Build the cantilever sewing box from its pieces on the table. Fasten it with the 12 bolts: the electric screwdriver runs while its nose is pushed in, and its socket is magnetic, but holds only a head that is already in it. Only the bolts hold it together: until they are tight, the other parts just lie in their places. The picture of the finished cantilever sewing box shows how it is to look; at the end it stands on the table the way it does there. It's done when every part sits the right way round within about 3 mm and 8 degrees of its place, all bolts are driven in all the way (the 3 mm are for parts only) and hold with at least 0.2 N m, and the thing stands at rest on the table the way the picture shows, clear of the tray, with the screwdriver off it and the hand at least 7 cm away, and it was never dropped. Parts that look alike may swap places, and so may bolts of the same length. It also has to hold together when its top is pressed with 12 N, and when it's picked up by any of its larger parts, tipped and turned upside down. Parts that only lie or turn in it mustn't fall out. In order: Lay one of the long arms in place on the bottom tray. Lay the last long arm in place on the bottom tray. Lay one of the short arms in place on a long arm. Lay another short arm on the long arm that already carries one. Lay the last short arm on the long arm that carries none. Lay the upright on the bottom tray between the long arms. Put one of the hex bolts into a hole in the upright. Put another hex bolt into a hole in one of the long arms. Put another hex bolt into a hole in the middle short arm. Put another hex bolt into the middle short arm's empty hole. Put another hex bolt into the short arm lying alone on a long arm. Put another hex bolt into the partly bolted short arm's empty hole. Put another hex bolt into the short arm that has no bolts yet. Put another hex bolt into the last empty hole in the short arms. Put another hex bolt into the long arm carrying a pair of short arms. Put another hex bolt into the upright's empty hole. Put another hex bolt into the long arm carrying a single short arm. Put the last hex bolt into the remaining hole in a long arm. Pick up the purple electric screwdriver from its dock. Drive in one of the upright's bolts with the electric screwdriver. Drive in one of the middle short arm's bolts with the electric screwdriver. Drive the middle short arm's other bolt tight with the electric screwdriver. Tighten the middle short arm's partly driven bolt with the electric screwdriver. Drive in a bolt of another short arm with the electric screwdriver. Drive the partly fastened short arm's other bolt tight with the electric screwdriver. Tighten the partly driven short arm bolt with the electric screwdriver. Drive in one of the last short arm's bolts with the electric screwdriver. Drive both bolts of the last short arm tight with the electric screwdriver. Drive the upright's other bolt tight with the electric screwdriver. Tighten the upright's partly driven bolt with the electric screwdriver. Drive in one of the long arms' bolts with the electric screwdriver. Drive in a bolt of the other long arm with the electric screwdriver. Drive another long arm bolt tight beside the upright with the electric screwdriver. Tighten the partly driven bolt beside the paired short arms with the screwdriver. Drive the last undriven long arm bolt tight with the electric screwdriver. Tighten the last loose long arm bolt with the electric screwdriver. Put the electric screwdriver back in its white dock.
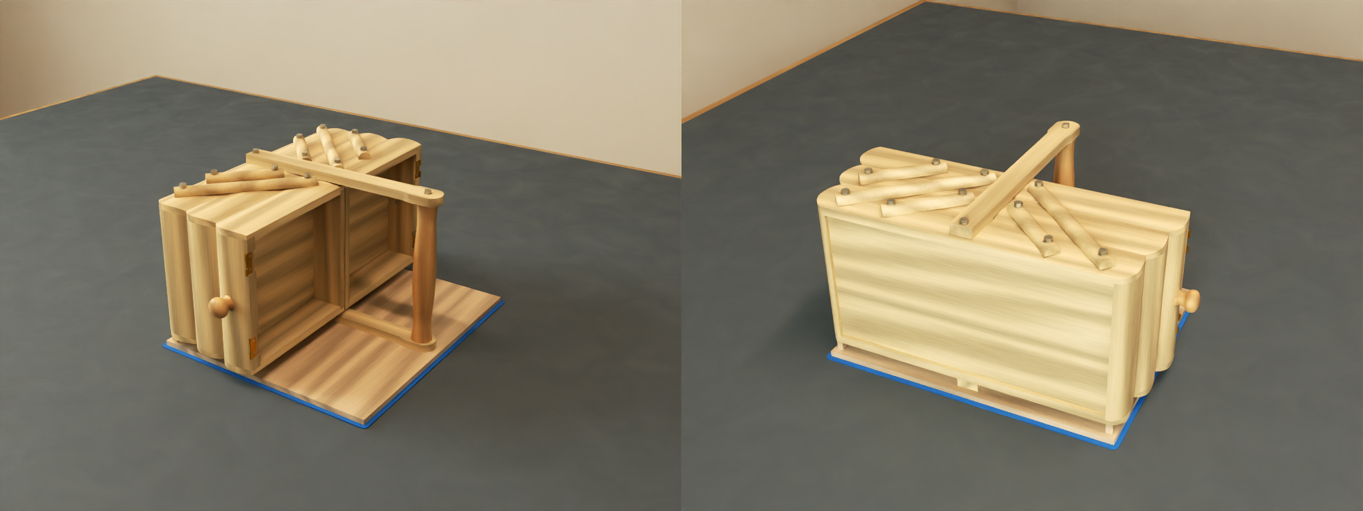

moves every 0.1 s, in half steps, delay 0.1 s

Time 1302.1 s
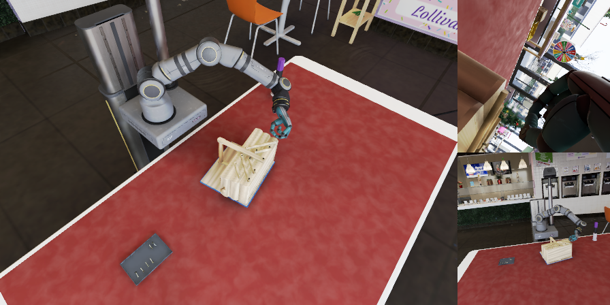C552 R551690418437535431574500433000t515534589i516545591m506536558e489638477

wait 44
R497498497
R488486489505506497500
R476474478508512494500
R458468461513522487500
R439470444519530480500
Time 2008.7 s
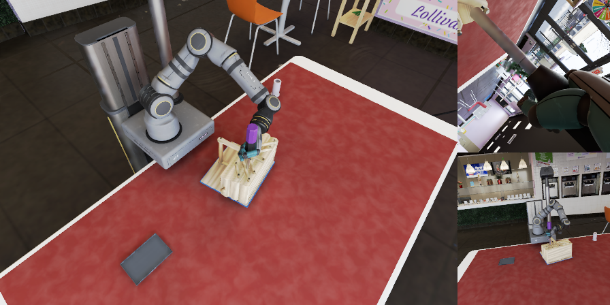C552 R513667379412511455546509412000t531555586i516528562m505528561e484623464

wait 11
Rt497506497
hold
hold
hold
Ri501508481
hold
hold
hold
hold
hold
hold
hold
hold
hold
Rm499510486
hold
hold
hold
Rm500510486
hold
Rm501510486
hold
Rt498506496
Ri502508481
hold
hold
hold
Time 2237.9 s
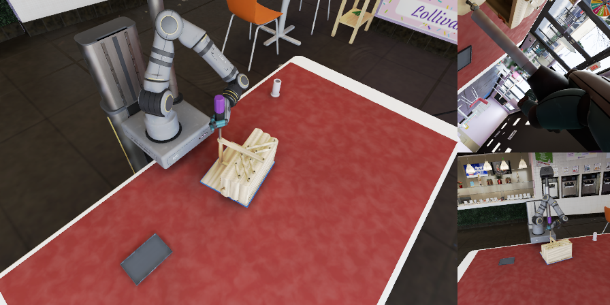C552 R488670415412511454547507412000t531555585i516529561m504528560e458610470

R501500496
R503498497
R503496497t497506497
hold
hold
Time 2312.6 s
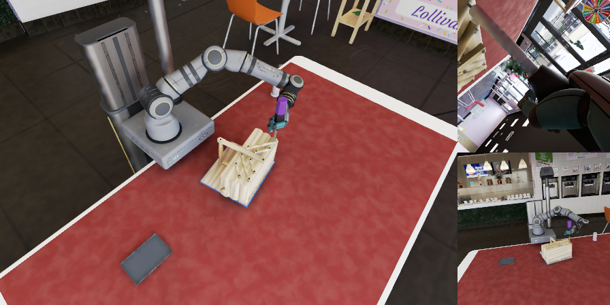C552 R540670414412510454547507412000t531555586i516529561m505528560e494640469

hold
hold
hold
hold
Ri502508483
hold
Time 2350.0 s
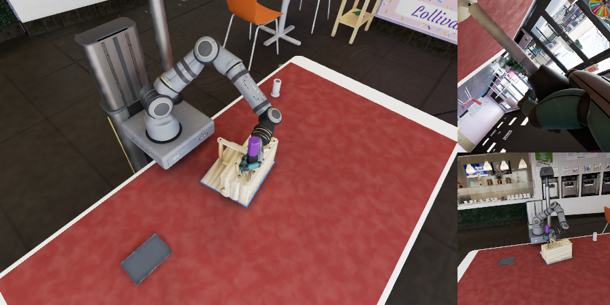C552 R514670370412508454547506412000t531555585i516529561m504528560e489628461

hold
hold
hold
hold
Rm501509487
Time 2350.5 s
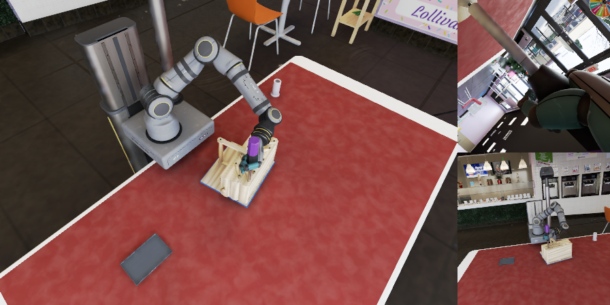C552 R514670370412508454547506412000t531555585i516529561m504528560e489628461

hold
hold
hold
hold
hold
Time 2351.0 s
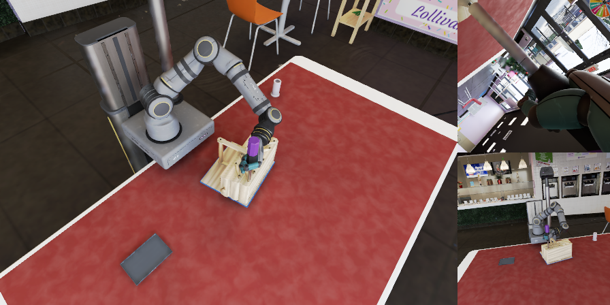C552 R514670370412508454547506412000t531555585i516529561m505528560e489628461

hold
hold
hold
Rm500509486
hold
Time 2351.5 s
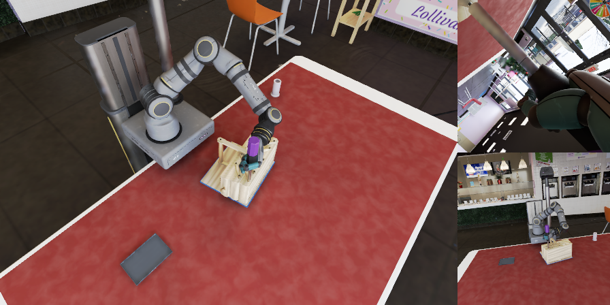C552 R514670370412508454547506412000t531555585i516529561m505528560e489628461

hold
hold
Rm499510487
hold
hold
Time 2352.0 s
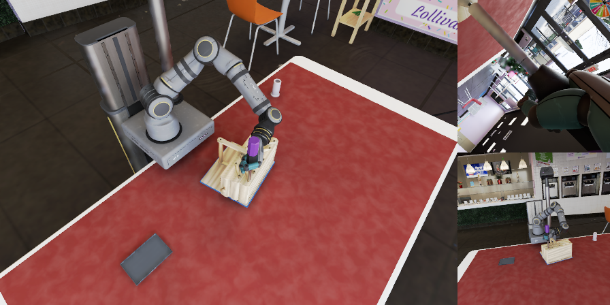C552 R514670370412508454547506412000t531555585i516529561m504528560e489628461

hold
hold
hold
hold
Rm500510487
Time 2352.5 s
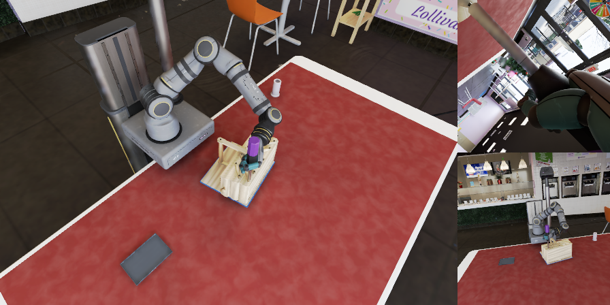C552 R514670370412508454547506412000t531555585i516529561m504528560e489628461

hold
Ri501508483
hold
Rm501510487
hold
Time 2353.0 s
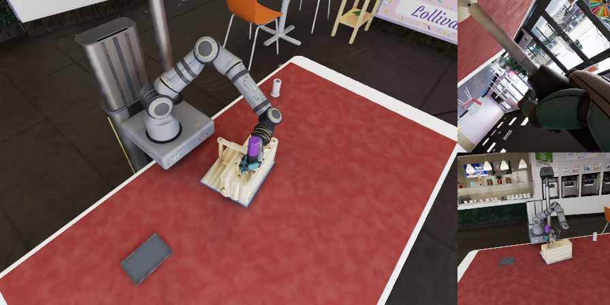C552 R514670370412508454547506412000t531555585i516529561m504528560e489628461

hold
hold
hold
hold
hold
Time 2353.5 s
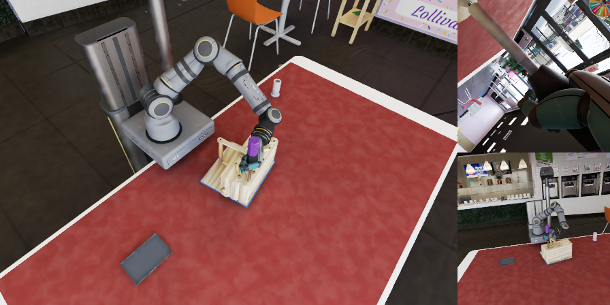C552 R514670370412508454547506412000t531555585i516529561m505528560e489628461

Rm500510487
hold
Ri502508483
R499502498
R497506497
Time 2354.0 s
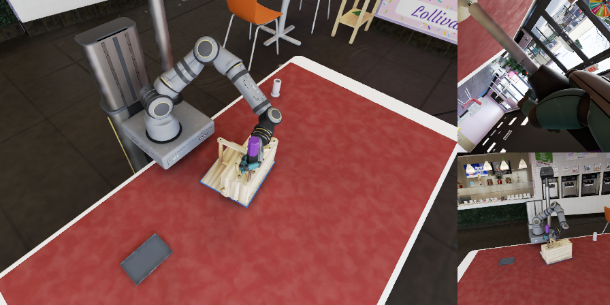C552 R514670370412508454547506412000t531555585i516529561m505528560e489628461

R497508497
R497508497
hold
Rm499510487
R500504500
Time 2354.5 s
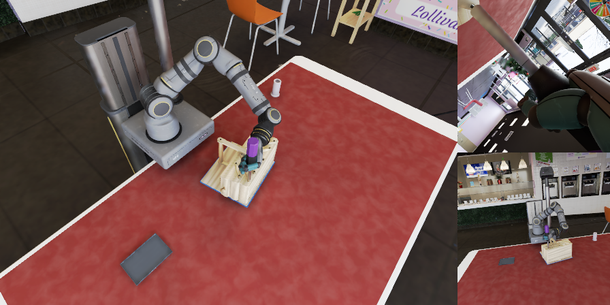C552 R514671370412510454547506412000t531555585i516529561m505528560e489628461

hold
hold
R500502498m500510487
hold
hold
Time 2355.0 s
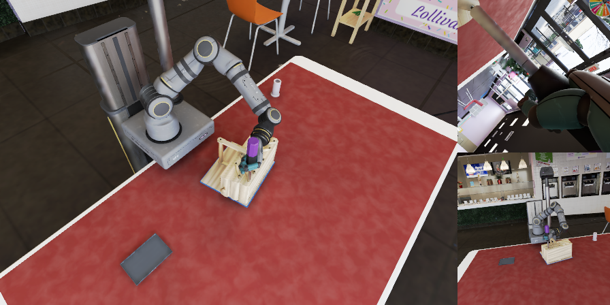C552 R514671370412510454547506412000t531555585i516529561m504528560e489628461

Rm501510487
hold
hold
hold
hold
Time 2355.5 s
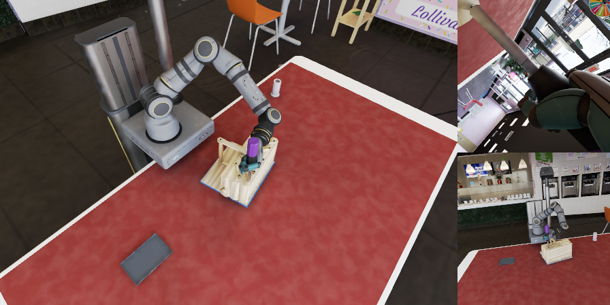C552 R514671370412509454547506412000t531555585i516529561m505528560e490628461

hold
hold
hold
Rt498504498
hold
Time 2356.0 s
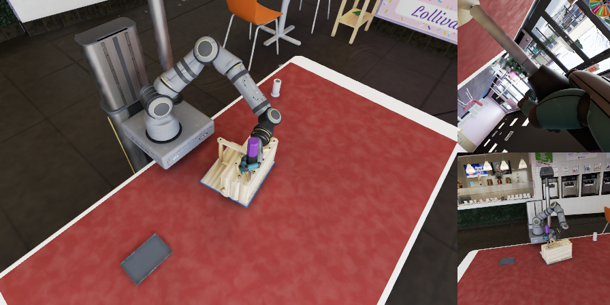C552 R514671370412509454547506412000t531555586i516529561m505528560e490628461

hold
hold
Rt498505497
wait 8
R500504498
Rm500510488
hold
hold
hold
hold
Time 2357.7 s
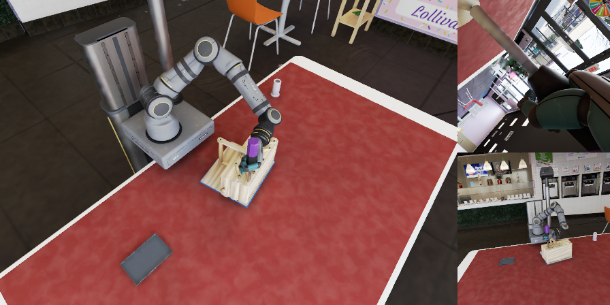C552 R514671370412509454547506412000t531555586i516529561m505528560e490628461

hold
hold
hold
hold
hold
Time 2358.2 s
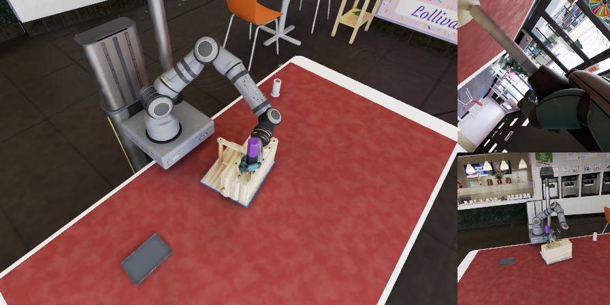C552 R514671370412509454547506412000t531555586i516529561m505528560e490628461

Rm500510487
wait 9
Rt498506496
hold
Rm500509487
R500500498
R500498498
R501496496
R500496498t498505497
R500496498
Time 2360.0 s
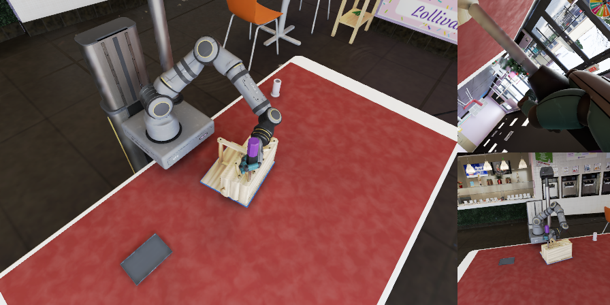C552 R514671370412509454547506412000t531555585i516529561m504528560e490628461

R500494498
R500494498
R500492498
R498490500
R499486504
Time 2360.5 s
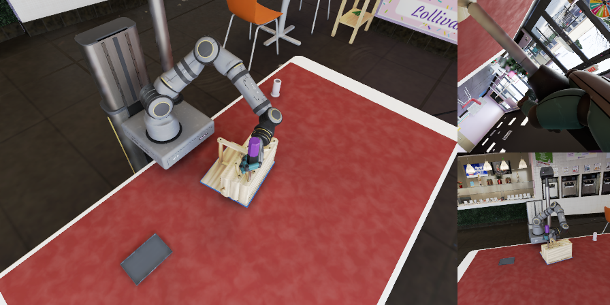C552 R514670370412508454547506412000t531555585i516529561m505528560e490628461

R499480514
R501478531
R504484554
R508492578
R508498596
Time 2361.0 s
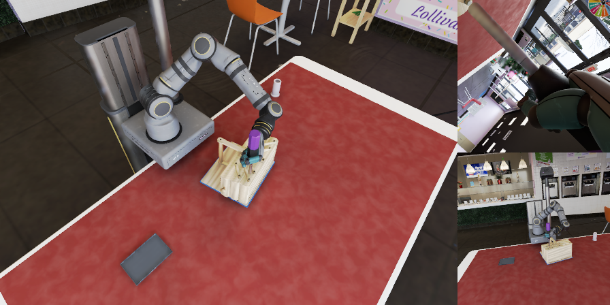C552 R515667375412508454547506412000t531555585i516529561m505528560e487625463

R509498603
R506498594
R508498580
R506496561
R504496542
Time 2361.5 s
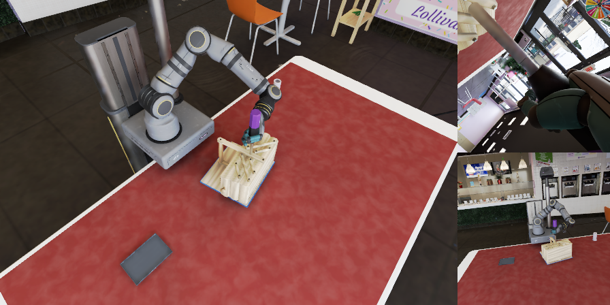C552 R517666396412508453547506412000t531555585i516529561m505528560e481624470

R501498521
R500498508
hold
R499498498
hold
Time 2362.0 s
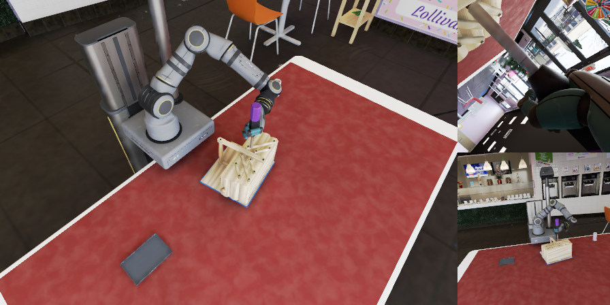C552 R517666402412508454547506412000t531555585i516529561m505528560e480624472

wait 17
Rt497506497
Rm501509486
hold
hold
hold
hold
hold
Rm500510487
hold
hold
hold
Rt498505496
Rm499510487
hold
Rt498505497
hold
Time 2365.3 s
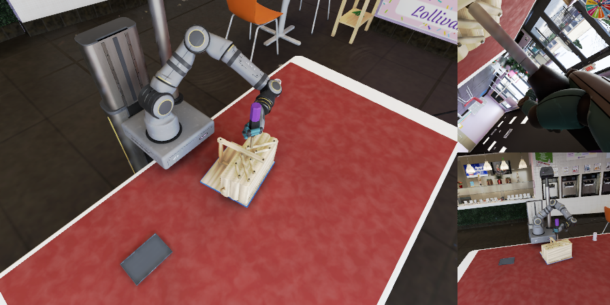C552 R517666402412508454547506412000t530555585i516529561m504528560e480624472

Rt498505498
hold
hold
hold
hold
Rm501510487
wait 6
Rm500510487
Rt498506496
hold
hold
hold
hold
hold
Rm499510488
hold
hold
Rt498505497
hold
R492498492
R479500485
R467502476m500510487
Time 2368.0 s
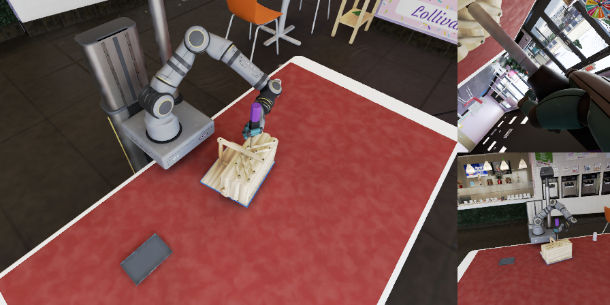C552 R517666402412508454547506412000t531555585i516529561m504528560e480624471

R459504474
R463504475
R472504481m501509487
R484504488
R493504494
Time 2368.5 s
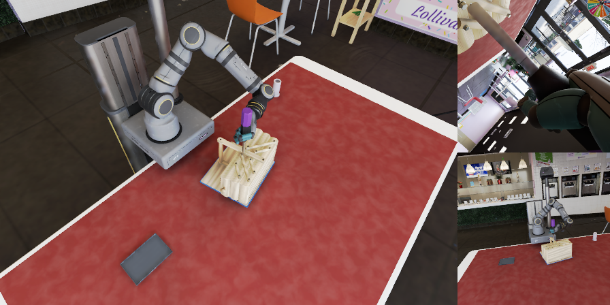C552 R509667397412508454547506412000t531555585i516529561m504528560e476620471

R497504497
R499504498
R499504498
R499504498
hold
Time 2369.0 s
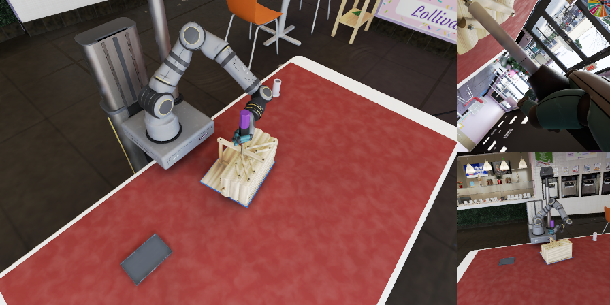C552 R508668396412508454547506412000t531555585i516529561m505528560e477621471

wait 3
Rm500510487
hold
hold
Rm499509487
hold
hold
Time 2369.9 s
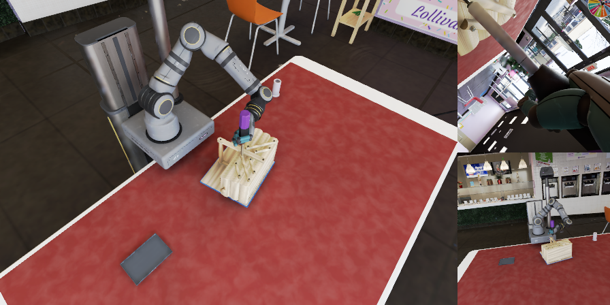C552 R508669396412508454547506412000t531555585i516529561m504528560e477621471

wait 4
Rm500509487
hold
hold
Rm501509487
hold
R498500500
R500502500
hold
R500502498500500500500
hold
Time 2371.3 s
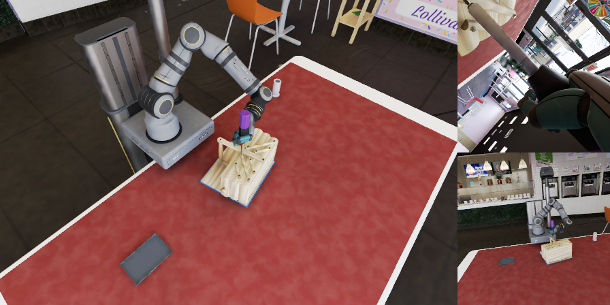C552 R508669397412509454547506412000t531555585i516529561m505528560e477621471

hold
hold
hold
hold
hold
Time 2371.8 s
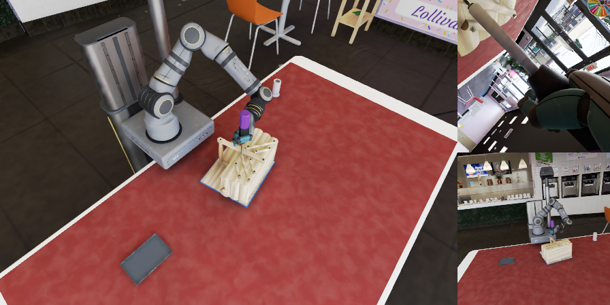C552 R508669397412508454547506412000t531555585i516529561m505528560e477621471

Rm500510487
Ri501508483
hold
hold
R499504498
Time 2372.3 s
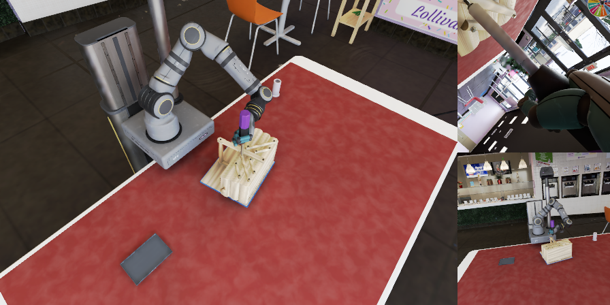C552 R508669397412508454547506412000t531555585i516529561m505528560e477621471

hold
R499506498
R499506498
Ri502508483
Rm499509487
